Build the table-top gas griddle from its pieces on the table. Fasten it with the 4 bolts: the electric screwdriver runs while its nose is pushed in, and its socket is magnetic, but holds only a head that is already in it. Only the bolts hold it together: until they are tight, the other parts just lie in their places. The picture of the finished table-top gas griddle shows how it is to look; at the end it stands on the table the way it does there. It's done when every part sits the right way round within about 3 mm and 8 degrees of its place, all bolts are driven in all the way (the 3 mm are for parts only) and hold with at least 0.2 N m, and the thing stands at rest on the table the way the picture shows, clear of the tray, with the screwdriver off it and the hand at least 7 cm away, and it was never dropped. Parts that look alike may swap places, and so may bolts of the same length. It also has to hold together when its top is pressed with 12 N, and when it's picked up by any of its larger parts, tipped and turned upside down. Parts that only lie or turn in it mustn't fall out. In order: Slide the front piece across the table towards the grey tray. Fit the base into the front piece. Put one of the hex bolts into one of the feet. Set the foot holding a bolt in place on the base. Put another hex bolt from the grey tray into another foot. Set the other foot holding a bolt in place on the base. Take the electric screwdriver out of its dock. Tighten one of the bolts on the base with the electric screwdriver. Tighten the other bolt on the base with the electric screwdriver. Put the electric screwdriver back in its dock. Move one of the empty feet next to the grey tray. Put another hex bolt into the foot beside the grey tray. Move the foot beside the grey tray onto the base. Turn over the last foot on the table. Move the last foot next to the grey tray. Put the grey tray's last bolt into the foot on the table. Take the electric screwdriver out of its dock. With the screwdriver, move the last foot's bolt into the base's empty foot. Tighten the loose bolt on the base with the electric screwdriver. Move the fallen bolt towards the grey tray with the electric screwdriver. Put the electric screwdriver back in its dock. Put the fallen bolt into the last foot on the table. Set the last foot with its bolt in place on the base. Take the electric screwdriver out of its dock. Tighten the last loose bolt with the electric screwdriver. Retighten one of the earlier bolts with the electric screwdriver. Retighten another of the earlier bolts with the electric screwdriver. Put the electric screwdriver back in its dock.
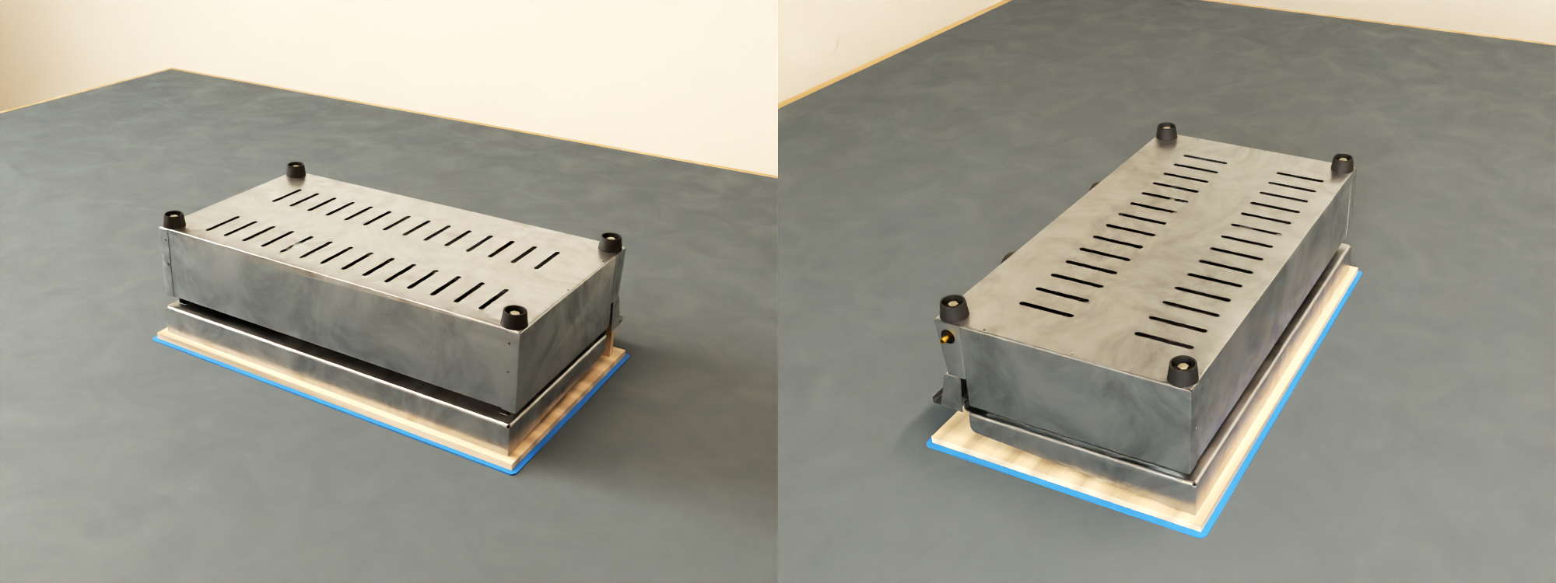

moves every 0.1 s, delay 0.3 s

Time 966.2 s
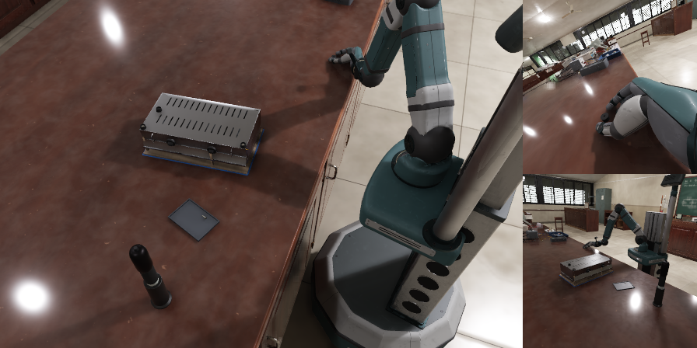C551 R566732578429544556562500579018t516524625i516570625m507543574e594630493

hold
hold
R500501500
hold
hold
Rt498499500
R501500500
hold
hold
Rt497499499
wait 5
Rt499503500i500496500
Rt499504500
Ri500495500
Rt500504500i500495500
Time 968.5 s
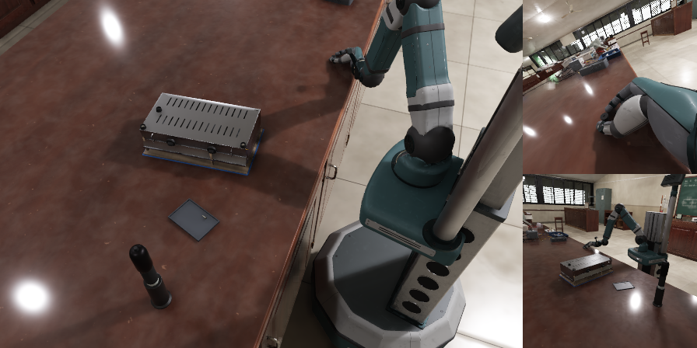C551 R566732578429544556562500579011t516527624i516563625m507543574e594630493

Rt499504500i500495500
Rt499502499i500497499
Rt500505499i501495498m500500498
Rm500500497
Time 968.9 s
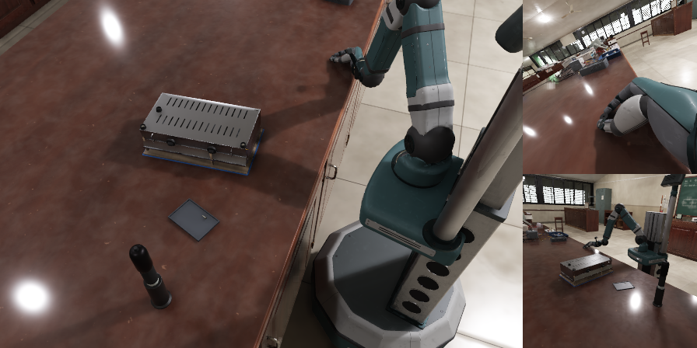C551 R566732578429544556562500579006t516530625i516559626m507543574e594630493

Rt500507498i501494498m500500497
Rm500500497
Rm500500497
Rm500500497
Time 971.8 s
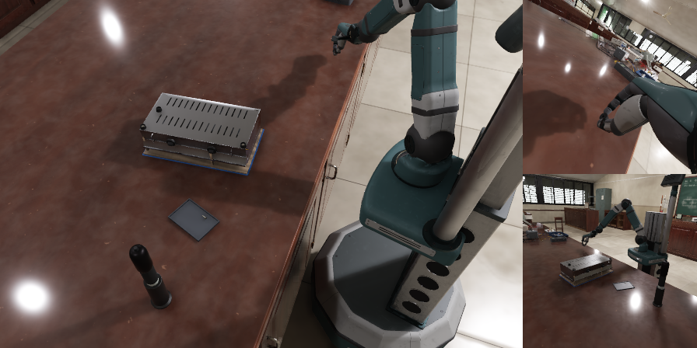C551 R565724579482597519494479598005t516531624i516558625m507544567e595620478

R497499500502486486500
R497499499504486487500
R498501499506486488500
R498501498506486488500
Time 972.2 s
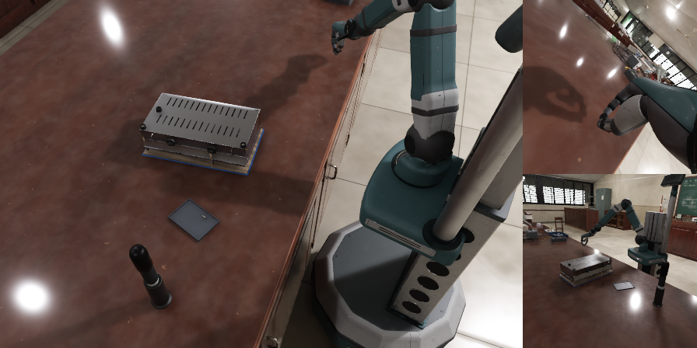C551 R565723579501598518468483593005t516531624i516558625m507544567e595620478

R498502498506487488500
R498502498507487488500
R499502498508487488500
R498502498508487487500
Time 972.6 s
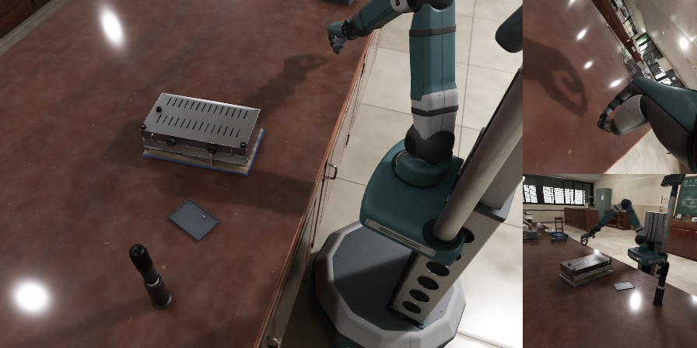C551 R565723579514595528448483583005t516531624i516558625m507544567e594620478

R498502498507487487500i501495499
R498502499507487487500
R499502499508488487500t501507498
R499503498508488487500
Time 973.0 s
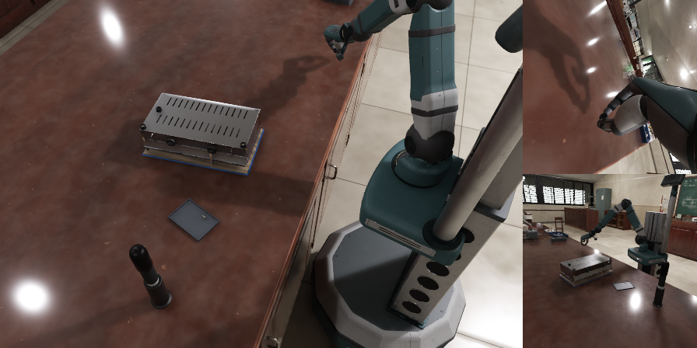C551 R565724579523589540432485572005t516531624i516558625m507544567e593620477

R499503498508488487500i501494498
R499503498508488487500t501505499
R500503498508489486500
R500502498508489486500
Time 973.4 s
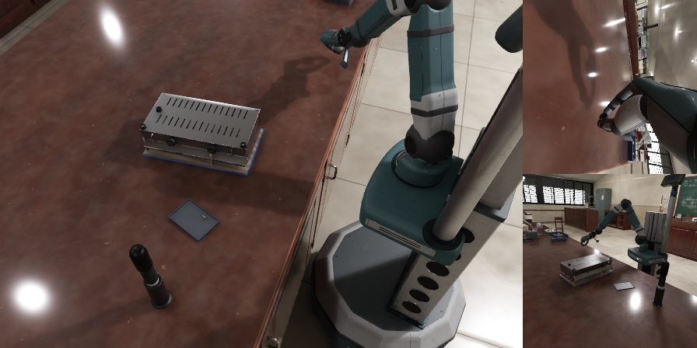C551 R564725579530578554418492557005t516532624i516559626m507544566e592620478

R500502498508489486500
R500503498508489486500
R500503498509489486500
R500503498509490486500
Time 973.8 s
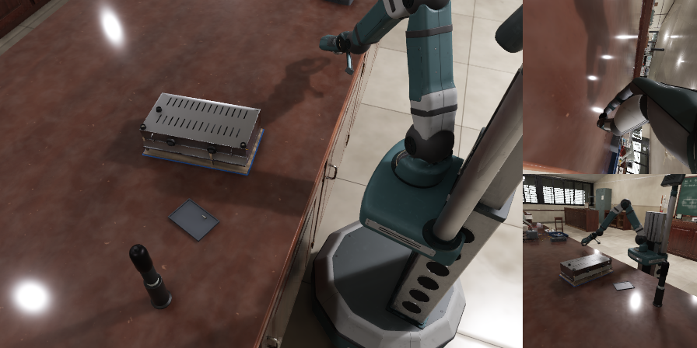C551 R565725578534565568410503543005t517531624i516558626m507544566e592621478

R500503498509490486500
R500504499508491486500
R500506499507492488500
R500508499506494491500
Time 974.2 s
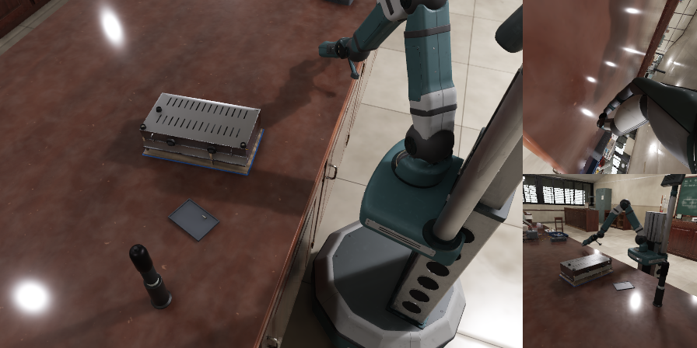C551 R564726578534546582406519529005t517531624i516558626m507544566e591622479

R500511499504497495500
R500510500
R500506500
R500502500500500500500
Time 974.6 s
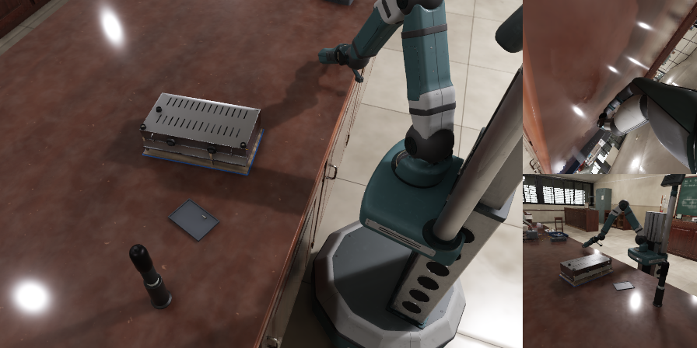C551 R564728578532534588407530522005t517531624i516558626m507544566e589624483

hold
R500500500
hold
Rt500503499i500497499
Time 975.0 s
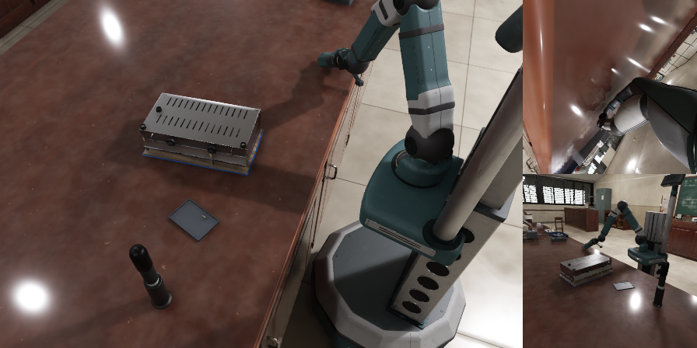C551 R564730578532534588407530522005t517531624i516558626m507544566e589625484

Rt500501500i500499500
Rt500498500i500502500
Rt500496500i500504500
Rt500490500i500512500m500500502
Rt499492500i499511500m500499503
Rt499497500m500498504
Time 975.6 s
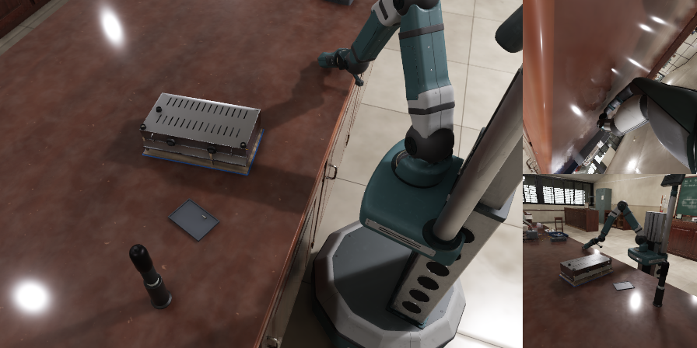C551 R564730578532534588407530522008t516529625i516560626m507544566e589625484

Ri499502500m500500505
hold
hold
Rm499501502
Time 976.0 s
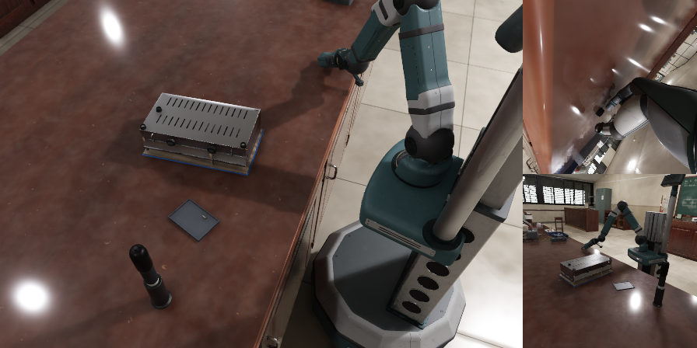C551 R564730578532534588407530522020t516522625i515571626m507542570e589625484

R500499500
R500496500
R500492500
R500489500
R500486500
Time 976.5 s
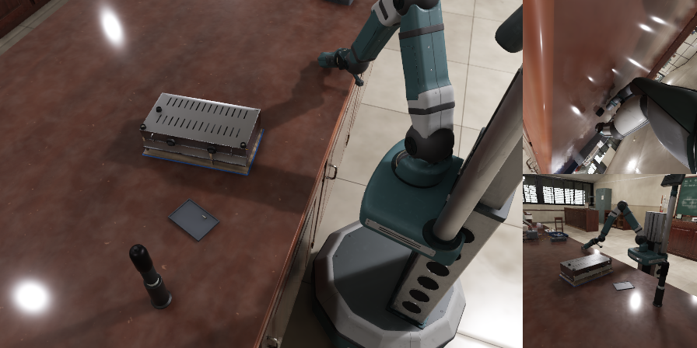C551 R564730578532534588407530522020t516523625i515571626m506544574e589624483

R500484500
R500483500
R500485500
R500489500
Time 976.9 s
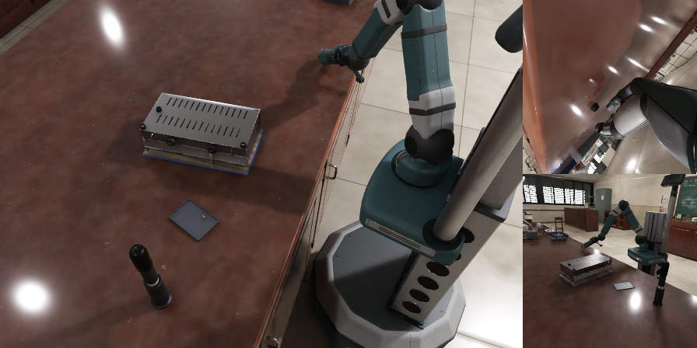C551 R564725578532534588407530522020t516523625i515571626m506544574e590622479

R500493500
hold
hold
hold
